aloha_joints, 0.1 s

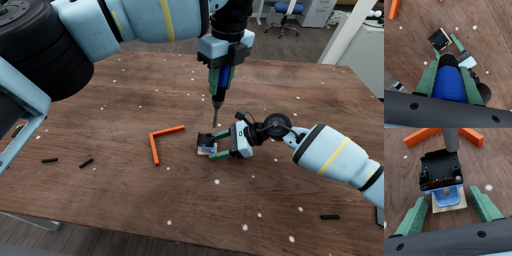R joints 90 29 -74 79 -68 51 -65, 560 -15 775, -2 82 -57, 100 3 0, 70. L joints 132 2 -85 60 -83 100 -81, 581 -8 1004, 0 0 -100, 65 -76 0, 33. Torso joints 356. Base. Head 8 48. Camera 210 11 1255, 66 9 -74, 14 -99 0
[2.304, 0.038, -1.490, 1.050, -1.443, 1.749, -1.406, 0.30, 1.566, 0.513, -1.295, 1.378, -1.183, 0.882, -1.134, 0.63, 0.356, 0.000, 0.000, 0.000, 0.138, 0.839]

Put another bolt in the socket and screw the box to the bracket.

[2.306, 0.038, -1.488, 1.050, -1.442, 1.750, -1.405, 0.00, 1.567, 0.526, -1.292, 1.390, -1.181, 0.886, -1.132, 0.63, 0.356, 0.000, 0.000, 0.000, 0.138, 0.839]
